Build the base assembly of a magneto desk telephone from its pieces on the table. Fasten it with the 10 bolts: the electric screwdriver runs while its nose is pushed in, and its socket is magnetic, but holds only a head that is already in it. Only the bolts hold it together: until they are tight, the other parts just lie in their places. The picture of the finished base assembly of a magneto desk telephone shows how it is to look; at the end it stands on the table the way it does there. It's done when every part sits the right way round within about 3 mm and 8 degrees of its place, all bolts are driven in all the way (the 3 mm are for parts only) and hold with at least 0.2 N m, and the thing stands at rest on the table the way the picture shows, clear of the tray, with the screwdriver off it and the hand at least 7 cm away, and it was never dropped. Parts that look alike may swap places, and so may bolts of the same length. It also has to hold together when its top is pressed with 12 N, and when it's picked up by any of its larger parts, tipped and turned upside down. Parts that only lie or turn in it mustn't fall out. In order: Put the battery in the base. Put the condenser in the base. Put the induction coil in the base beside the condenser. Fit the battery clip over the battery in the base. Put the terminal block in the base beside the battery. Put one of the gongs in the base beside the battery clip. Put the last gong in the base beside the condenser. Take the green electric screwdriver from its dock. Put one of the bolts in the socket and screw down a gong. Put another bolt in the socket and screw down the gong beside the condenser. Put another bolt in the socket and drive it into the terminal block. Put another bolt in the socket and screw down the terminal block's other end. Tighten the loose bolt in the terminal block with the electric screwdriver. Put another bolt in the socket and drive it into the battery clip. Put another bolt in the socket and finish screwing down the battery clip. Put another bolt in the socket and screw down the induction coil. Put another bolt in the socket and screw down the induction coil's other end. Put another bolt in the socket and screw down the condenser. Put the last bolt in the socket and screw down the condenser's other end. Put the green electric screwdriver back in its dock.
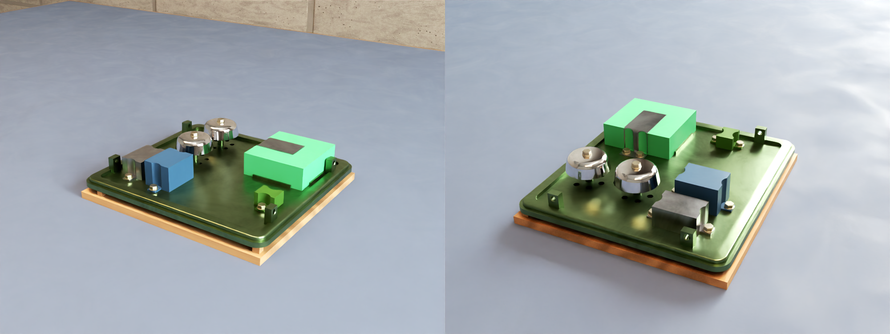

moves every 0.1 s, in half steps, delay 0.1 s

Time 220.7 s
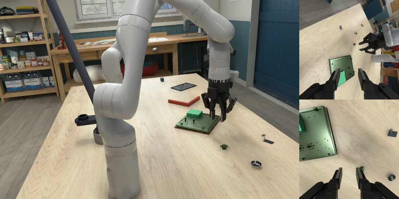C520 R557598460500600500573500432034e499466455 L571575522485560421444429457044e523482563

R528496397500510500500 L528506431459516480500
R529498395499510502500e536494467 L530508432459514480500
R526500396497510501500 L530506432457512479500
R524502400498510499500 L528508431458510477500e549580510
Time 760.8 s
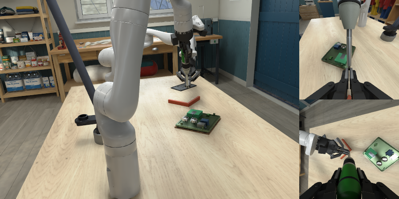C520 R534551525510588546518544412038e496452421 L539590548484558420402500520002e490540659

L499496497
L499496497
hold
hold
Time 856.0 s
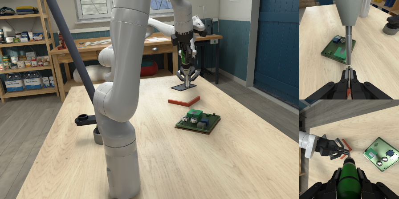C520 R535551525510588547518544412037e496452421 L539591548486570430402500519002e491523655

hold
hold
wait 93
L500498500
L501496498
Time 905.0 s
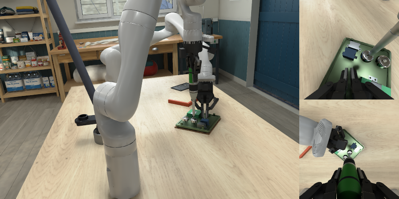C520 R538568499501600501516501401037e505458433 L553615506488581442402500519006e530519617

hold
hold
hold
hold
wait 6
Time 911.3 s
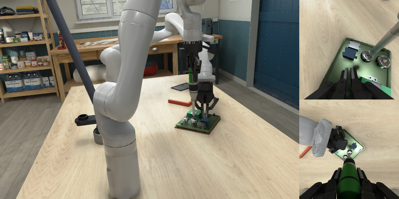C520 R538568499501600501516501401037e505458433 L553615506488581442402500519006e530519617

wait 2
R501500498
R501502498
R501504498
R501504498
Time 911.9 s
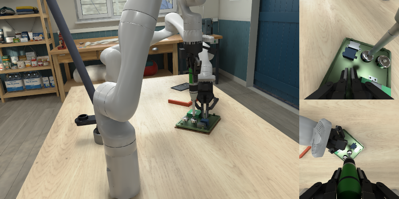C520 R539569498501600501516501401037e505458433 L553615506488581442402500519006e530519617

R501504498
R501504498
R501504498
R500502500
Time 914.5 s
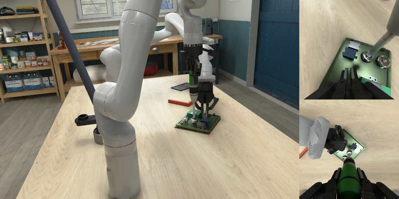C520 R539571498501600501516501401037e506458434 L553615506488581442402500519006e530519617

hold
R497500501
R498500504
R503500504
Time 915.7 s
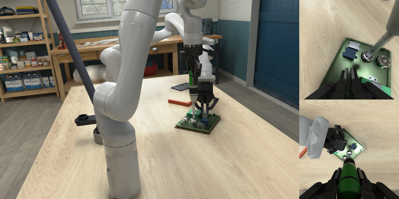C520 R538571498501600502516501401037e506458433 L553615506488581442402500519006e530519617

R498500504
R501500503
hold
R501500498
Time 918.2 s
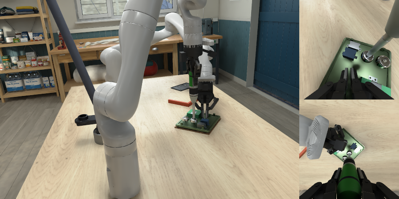C520 R539572498501600501516501401037e506458434 L553615506488581442402500519006e530519617

hold
hold
hold
R500508500
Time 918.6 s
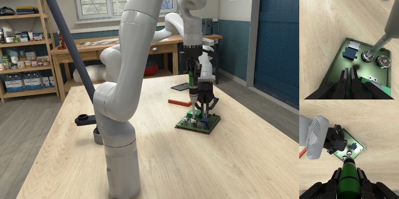C520 R539572498501600501516501401037e506458434 L553615506488581442402500519006e530519617

hold
hold
hold
hold
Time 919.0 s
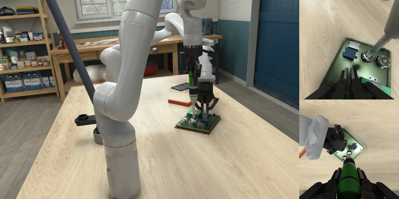C520 R539572498501600501516501401037e506458434 L553615506488581442402500519006e530519617

R500508500
hold
R500508500
R500508500
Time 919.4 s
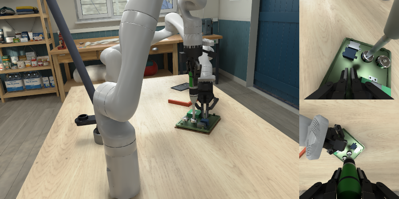C520 R539573498501600501516501401037e506458434 L553615506488581442402500519006e530519617

hold
hold
R501508498
hold
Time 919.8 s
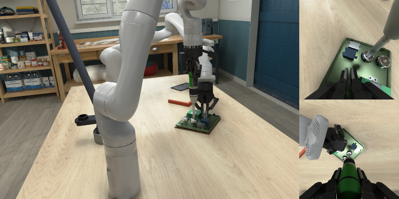C520 R539573498501600501516501401037e506458434 L553615506488581442402500519006e530519617

hold
hold
hold
hold
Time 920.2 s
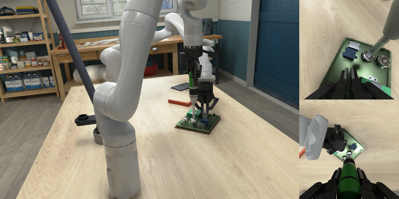C520 R539573498500600501516501401037e506458434 L553615506488581442402500519006e530519617

hold
R500506500
hold
hold
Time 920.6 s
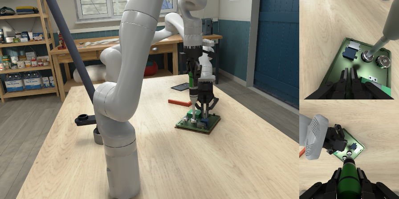C520 R539573498501600501516501401037e507458434 L553615506488581442402500519006e530519617

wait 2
R500504500
hold
R500500500
R500498500
hold
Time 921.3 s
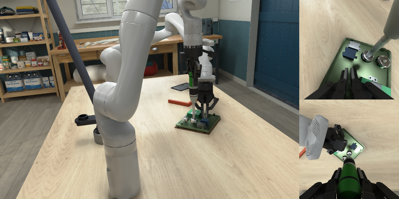C520 R539572498501600501516501401037e506458434 L553615506488581442402500519006e530519617

hold
hold
hold
hold
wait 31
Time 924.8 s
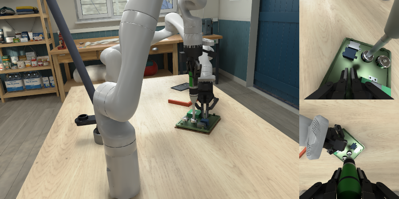C520 R539572498501600501516501401037e506458434 L553615506488581442402500519006e530519617

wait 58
R500500500
R500498500
R500494500
R500488500
R500480500
R500474500 L499506502
R499478502 L499498502
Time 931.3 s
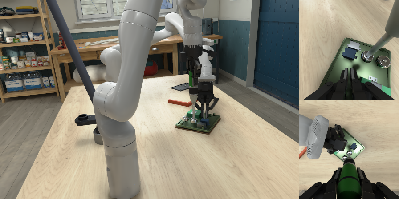C520 R539570498501600501516501401037e505458433 L553615506488581442402500519006e530519617

R499490502 L499486502
R501488503 L500472504
R499482502503500499500 L500456516503498499500e481470510
R497470505510500499500 L498452533506496501500
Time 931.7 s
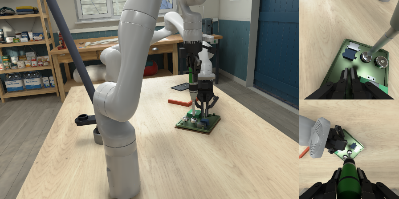C520 R538568498501600501516501401037e505457432 L552611507489581443402500519006e528515618

R494456515517500498500 L499450552508494502500
R492446528522500496500 L501458571510494503500
R491446547528500495500 L503466588512494502500
R492452562531502494500 L502476598514494503500
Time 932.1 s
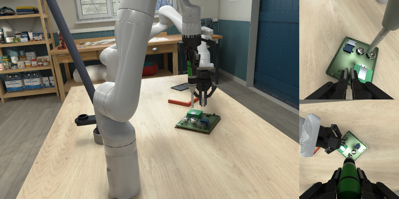C520 R537559503503599514516514402037e499453425 L552602519490585448401498515006e518505624

R492462570533502493500 L502484606514492503500e449476541
R491472572533500493500 L500490606512492504500
R492482566528500495500 L500494606512492502500
R495490556523500494500 L498496606514492503500
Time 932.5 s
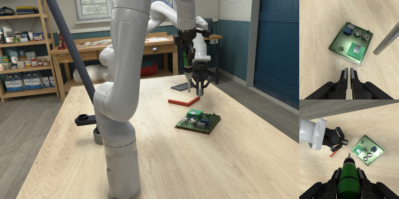C520 R535552516507594534517533407037e496452422 L553598539492589455401495509006e510502631

R494496540518500496500 L497496607514492503500
R497496523513500498500 L497498612512492502500
R500496509 L496500609512492502500
L499502608515492501500e459490521
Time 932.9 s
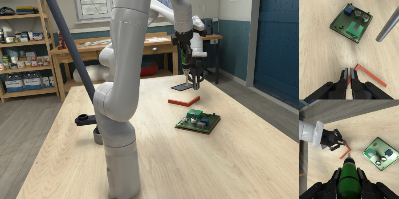C520 R534551525510588546517544412037e496452421 L552598562493592462400494503006e499497637

L501502607515492501500
L500504609513492500500
L501504607513492500500
L501508607513490500500
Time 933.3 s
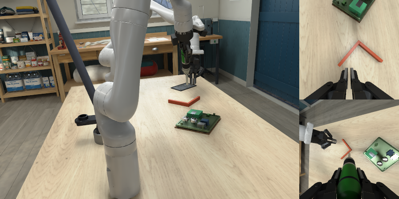C520 R535551525510588547518544412037e496452421 L552598585495596471400493496006e490495641

L502508606513490500500
L501508607513490500500e478506515
L500510609513492500500
L500514606513492500500
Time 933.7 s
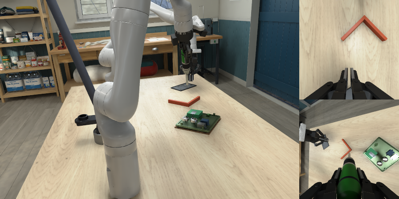C520 R535551525510588546518544412037e496452421 L552600611496598481401494487006e483496645

L500518606513490500500
L498522606514490499500
L496524605513490498500e484514517
L498524597513492498500
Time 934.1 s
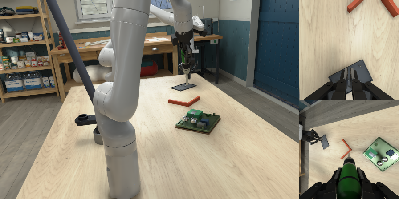C520 R534551525510588546518544412037e496452421 L552604633498599490402496480006e480498648

L497530589513492498500
L500536575513492498500
L501536557510494499500e502524513
L502528538507496499500
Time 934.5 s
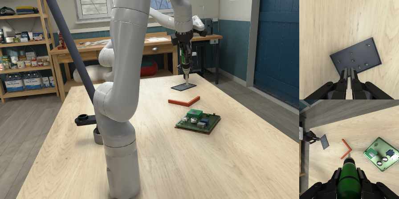C520 R535551525510588546518544412037e496452421 L551609650499600497403498475006e479501650

L501522519
L502514508503498499500
hold
hold
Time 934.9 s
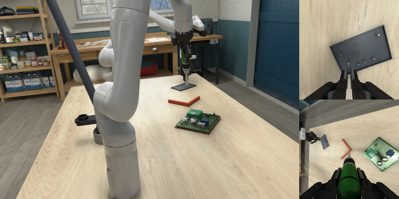C520 R535551525510588546518544412037e496452421 L552614655499600500404499472006e480504652

hold
hold
hold
L500500500
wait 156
L500504500
L500510500
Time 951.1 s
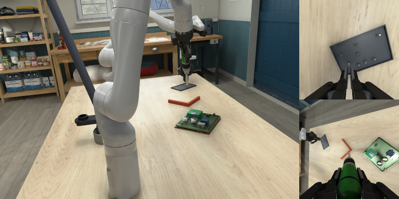C520 R535551525510588546518544412037e496452421 L552614655499600500404500472006e480504652

L500516500500502500500
L500520500
L500518500
L501514498
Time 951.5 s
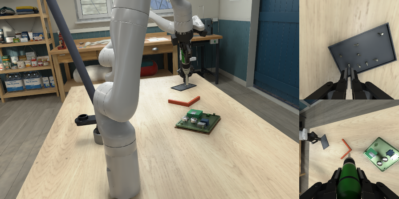C520 R535551525510588546518544412037e496452421 L552618655499600500404499473006e481506653

L504506497
L502504496
hold
L500502500
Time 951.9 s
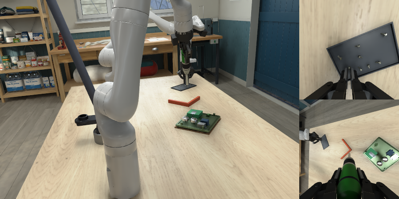C520 R535551525510588546518544412037e496452421 L552619655500600500404500473006e481507653

hold
L500502500500500500495
hold
hold
hold
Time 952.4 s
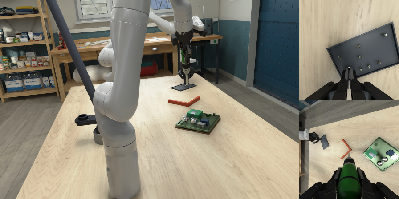C520 R535551525510588546518544412037e496452421 L552619655500600500404500473002e481507653

hold
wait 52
L500500500
L498494499
L498482495497502501500
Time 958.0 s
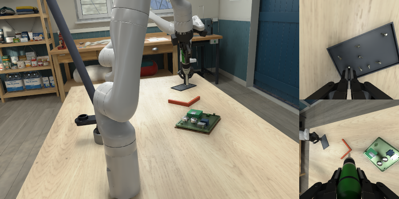C520 R535551525510588546518544412037e496452421 L552619655500600500404500473002e481507653

R501498498 L500466487496502500500
L498456470488504501500
L494454447483508502500
L492458426478512504500e492500502
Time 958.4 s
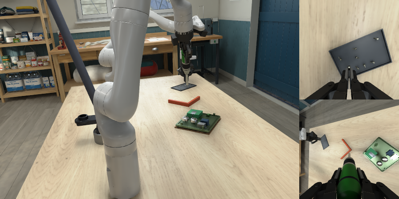C520 R535551525510588546518544412037e496452421 L552612650499600494403498476002e479503652

L491462407473514504500
L489472394470512504500
L489478390471512503500
L490482388471514503500e504520509
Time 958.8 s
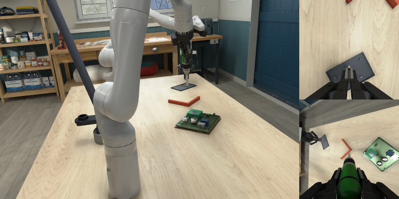C520 R535551525510588546518544412037e496452421 L550605633496598479401493484002e478504652

L489482390470514502500
L488486391470512502500
L487486393470512500500
L489488390471512498500
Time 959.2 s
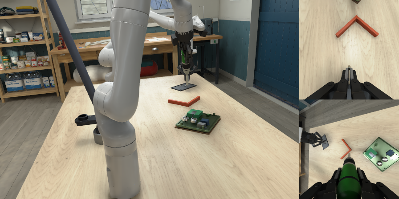C520 R535551525510588546518544412037e496452421 L547601607492590458401490497002e479508654

L488490387471512498500e510540515
L486488386470512497500
L485486388470510497500
L486484390470510497500
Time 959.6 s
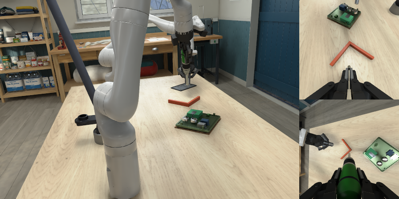C520 R535551525510588546518544412037e496452421 L545599586489581443401491507002e481514656

L486484390470510497500
L483482396471508496500
L484480403473508495500
L487480423479506498500
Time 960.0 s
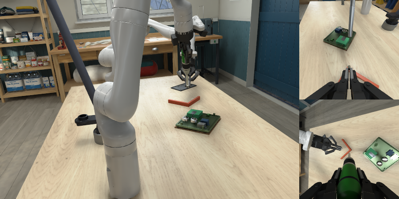C520 R535551525510588546518544412037e496452421 L541595561486567427401496516002e487525657

L493482442483504498500e514538503
L497488464489502499500
L497494480494502499500
L500496491
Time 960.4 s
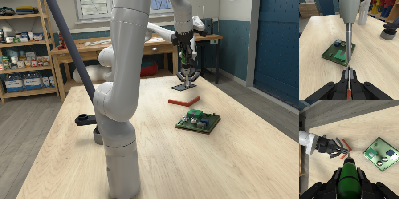C520 R535551525510588546518544412037e496452421 L539592550484559421402499519002e489530658

L501498498
hold
hold
hold
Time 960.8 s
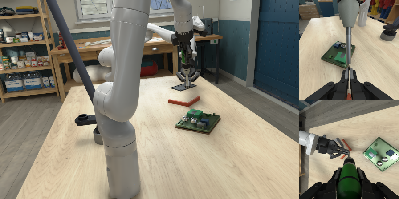C520 R535551525510588546518544412037e496452421 L540591549484558420402500520002e489531658

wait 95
L500498500
L499498497
L500496496
L498496495503500499500
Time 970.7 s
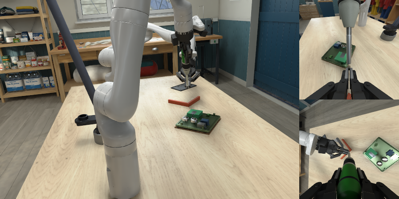C520 R535551525510588546518544412037e496452421 L540591549484558420402500520002e489530658

L500496496
L499496497
L499496497
hold
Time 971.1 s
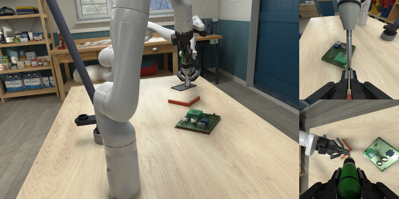C520 R535551525510588546518544412037e496452421 L539590548484559421402500519002e490528657

L498496499
hold
hold
hold
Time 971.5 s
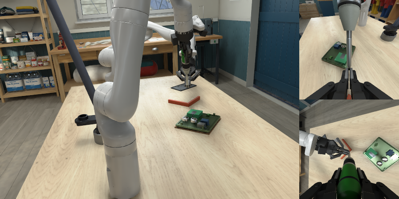C520 R535551525510588547518545412037e496452421 L539590548484560421402500519002e489528657

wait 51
L499498497
L500496496
L500494496
L500492496
L500492496
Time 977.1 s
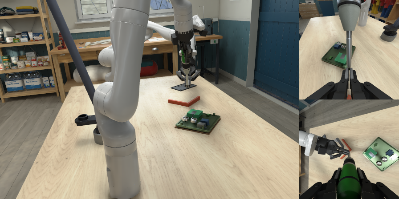C520 R535551524510588546517544412037e496452421 L539589547485560421402500519002e490528657

L498492495
hold
hold
hold
